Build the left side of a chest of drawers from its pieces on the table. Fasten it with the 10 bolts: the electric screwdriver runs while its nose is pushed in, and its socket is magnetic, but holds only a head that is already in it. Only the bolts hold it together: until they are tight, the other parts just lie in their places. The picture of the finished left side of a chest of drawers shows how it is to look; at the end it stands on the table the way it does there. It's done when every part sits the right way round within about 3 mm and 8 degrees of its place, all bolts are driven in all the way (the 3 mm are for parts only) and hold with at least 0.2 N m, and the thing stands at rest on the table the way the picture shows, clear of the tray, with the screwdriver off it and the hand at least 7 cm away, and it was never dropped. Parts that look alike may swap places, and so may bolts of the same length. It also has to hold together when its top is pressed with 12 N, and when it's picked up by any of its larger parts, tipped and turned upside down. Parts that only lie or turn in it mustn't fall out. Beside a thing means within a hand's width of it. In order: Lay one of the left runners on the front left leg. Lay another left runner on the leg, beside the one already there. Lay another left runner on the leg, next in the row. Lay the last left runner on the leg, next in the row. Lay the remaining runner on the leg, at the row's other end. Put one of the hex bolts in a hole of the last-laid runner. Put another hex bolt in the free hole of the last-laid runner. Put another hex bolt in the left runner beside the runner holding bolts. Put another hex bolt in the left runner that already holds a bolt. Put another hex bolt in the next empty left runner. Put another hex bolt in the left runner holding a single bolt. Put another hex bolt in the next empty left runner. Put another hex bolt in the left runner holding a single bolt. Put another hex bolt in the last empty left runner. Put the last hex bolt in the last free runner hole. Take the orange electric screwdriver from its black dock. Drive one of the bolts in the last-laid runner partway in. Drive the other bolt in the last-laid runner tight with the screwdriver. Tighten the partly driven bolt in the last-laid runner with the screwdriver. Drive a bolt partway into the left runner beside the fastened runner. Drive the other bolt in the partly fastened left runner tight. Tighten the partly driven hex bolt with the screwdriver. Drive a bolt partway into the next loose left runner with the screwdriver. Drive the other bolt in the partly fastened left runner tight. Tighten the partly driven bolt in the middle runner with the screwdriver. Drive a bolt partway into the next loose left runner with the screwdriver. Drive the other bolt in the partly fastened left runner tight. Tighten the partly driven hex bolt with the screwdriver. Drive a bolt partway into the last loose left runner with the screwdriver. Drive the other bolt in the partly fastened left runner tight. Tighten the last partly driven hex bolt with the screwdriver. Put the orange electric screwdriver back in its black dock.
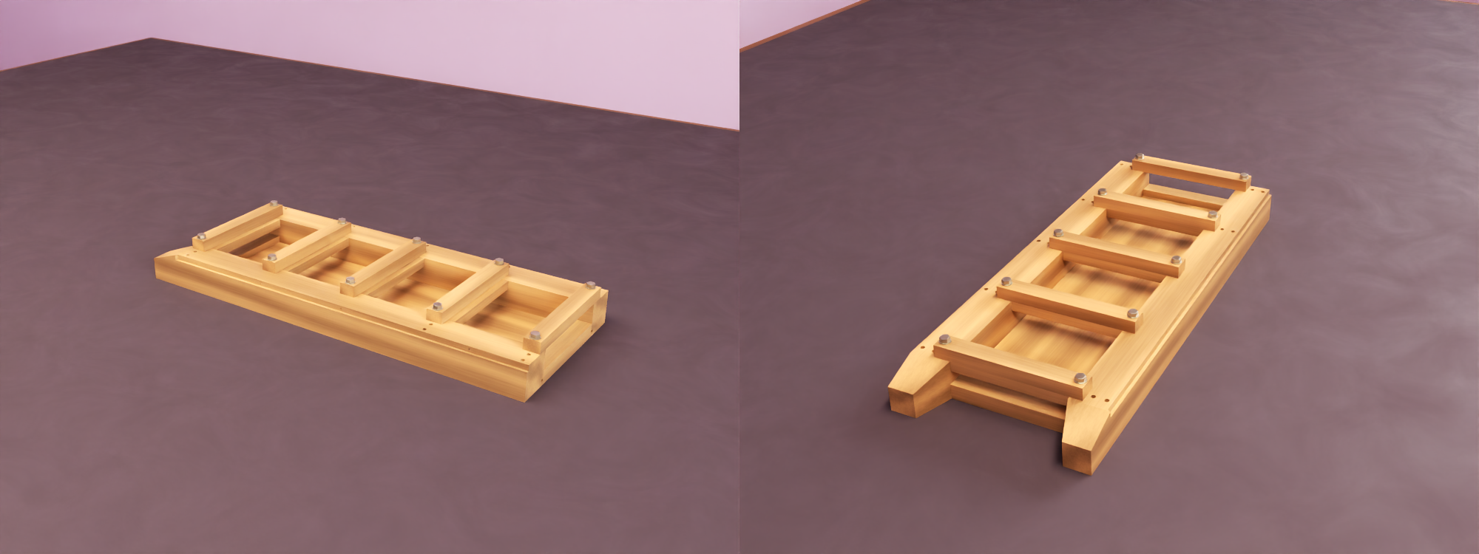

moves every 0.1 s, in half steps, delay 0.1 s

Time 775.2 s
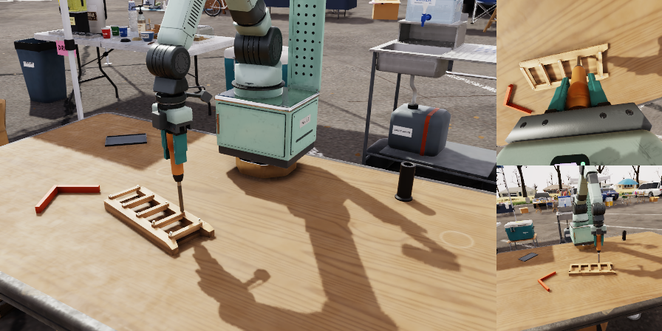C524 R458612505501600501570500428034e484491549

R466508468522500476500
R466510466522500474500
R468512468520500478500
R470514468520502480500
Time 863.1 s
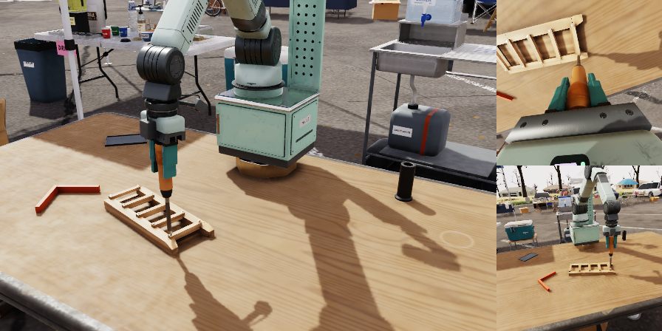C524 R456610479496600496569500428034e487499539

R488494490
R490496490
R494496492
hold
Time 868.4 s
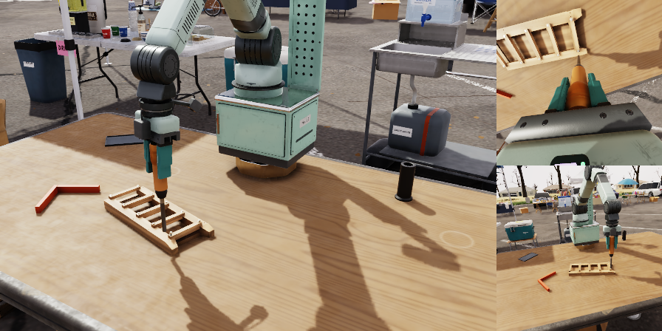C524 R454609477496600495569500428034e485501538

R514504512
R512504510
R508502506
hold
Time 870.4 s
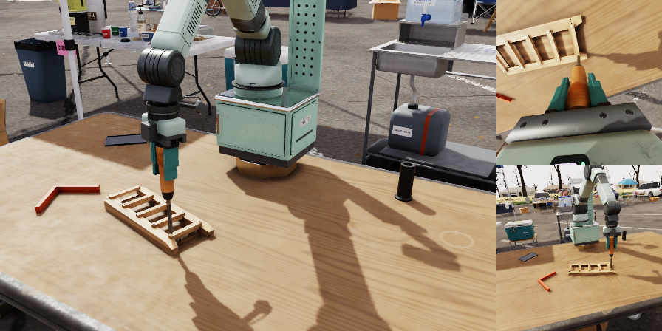C524 R457611479496600495569499428034e486500538

hold
hold
hold
hold
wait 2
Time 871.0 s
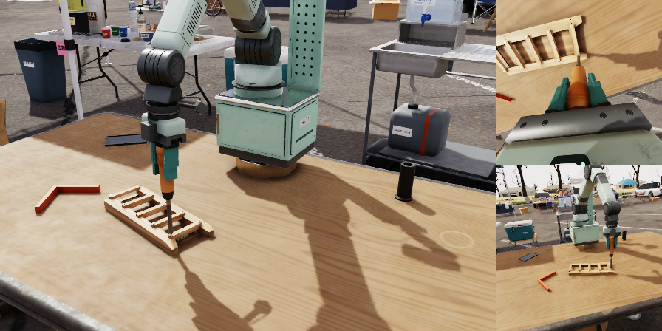C524 R457611479496600495569499428034e486500538

R500500500
hold
hold
R498500502
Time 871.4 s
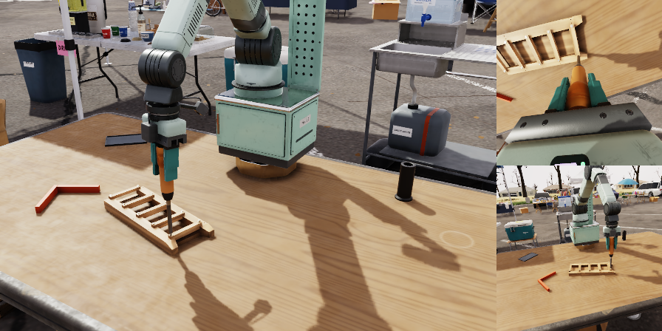C524 R456611479496600496569500428034e486500538

hold
R496502502
R496502502
R496500500
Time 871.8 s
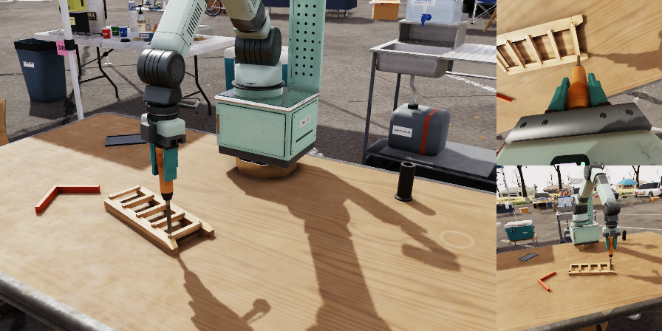C524 R456611479496600495569499428034e485500538

R498500498
R500500496
hold
R502500496
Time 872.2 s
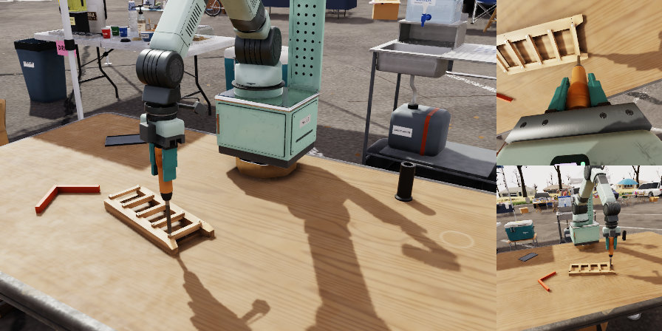C524 R456611479496600496569500428034e485500538

R502500498
R504502500
R502500504
hold
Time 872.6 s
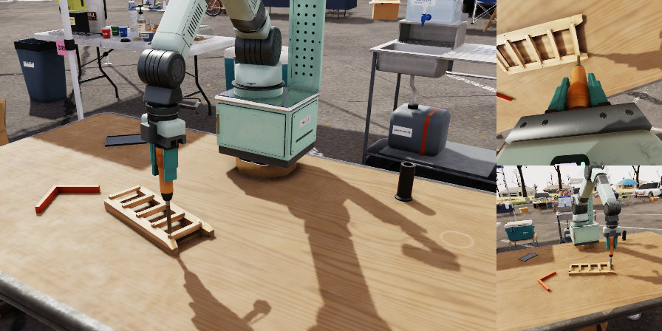C524 R456611479495600496569500428034e486500538

R498500502
hold
R498500500
hold
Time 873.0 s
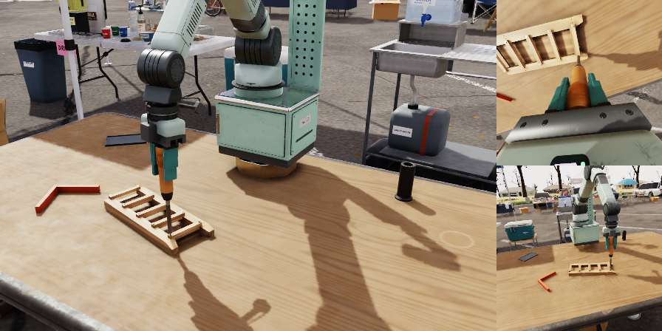C524 R456611479496600495569499428034e485500538

R498502498
hold
hold
hold
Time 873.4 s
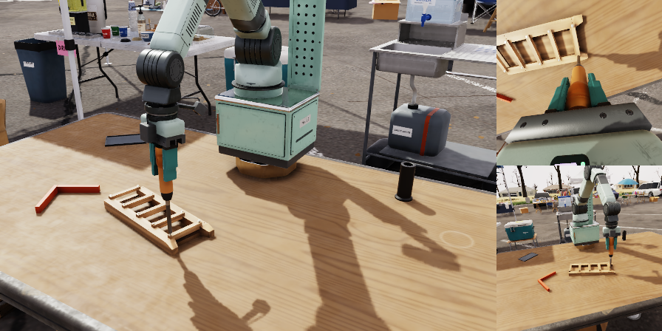C524 R456611479496600496569500428034e485500538

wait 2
R500502500
R500506500
R500508500
hold
R500508500
hold
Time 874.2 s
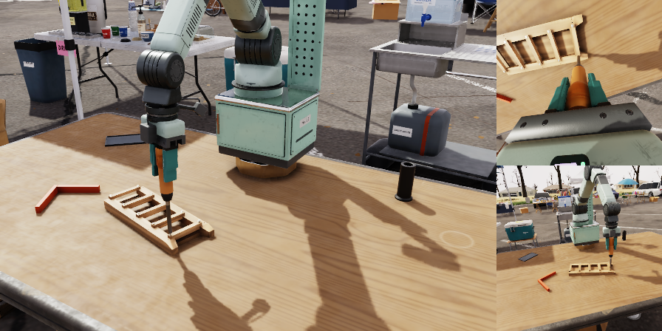C524 R456612479496600496569500428034e485500538

R500508500
R500508500
hold
R500508500
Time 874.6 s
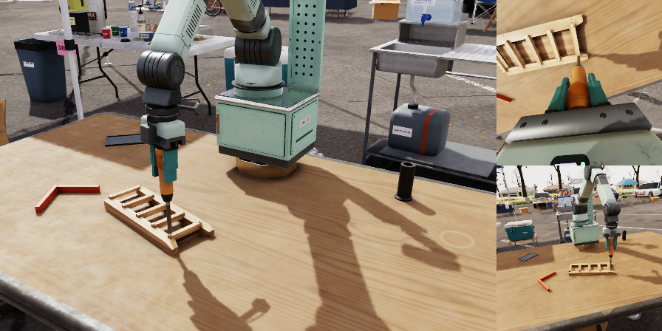C524 R456612479496600496569500428034e485500538

R500510500
hold
hold
hold
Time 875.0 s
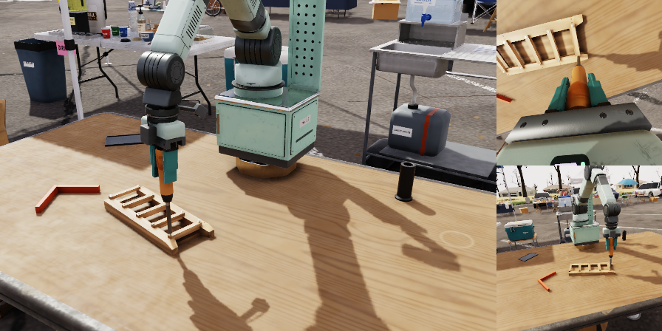C524 R456612479496600496569500428034e485501538

R500510500
hold
hold
R500508500
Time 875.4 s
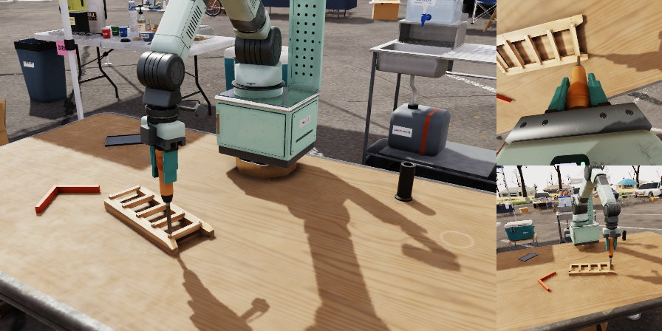C524 R456613479496600496569500428034e485501538

hold
hold
R500510500
hold
